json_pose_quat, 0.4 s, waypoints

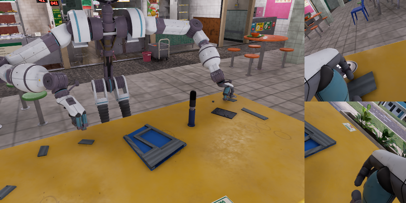R 597 -324 931, 0 0 -100, 94 34 0, 2, tips 24 42 133, 27 75 136, 9 55 93. L 406 825 765, 14 8 -99, 34 -94 -3, 27, tips 24 -25 133, 25 -91 135, 8 -54 93. Base. Camera 1529 -368 1458, -83 38 -42, 43 90 -3
{"right": {"position": [0.597, -0.324, 0.931], "rotation": [0.001, 0.572, 0.820, -0.002], "gripper": 0.002, "thumb": [0.024, 0.042, 0.133], "index": [0.027, 0.075, 0.136], "middle": [0.009, 0.055, 0.093]}, "left": {"position": [0.406, 0.825, 0.765], "rotation": [0.027, -0.982, -0.174, -0.076], "gripper": 0.027, "thumb": [0.024, -0.025, 0.133], "index": [0.025, -0.091, 0.135], "middle": [0.008, -0.054, 0.093]}, "base": [0.000, 0.000, 0.000]}

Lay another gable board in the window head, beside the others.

{"right": {"position": [0.597, -0.324, 0.930], "gripper": 0.003, "index": [0.026, 0.075, 0.136]}, "left": {"position": [0.406, 0.826, 0.754], "rotation": [0.028, -0.981, -0.174, -0.077], "index": [0.024, -0.091, 0.135]}}
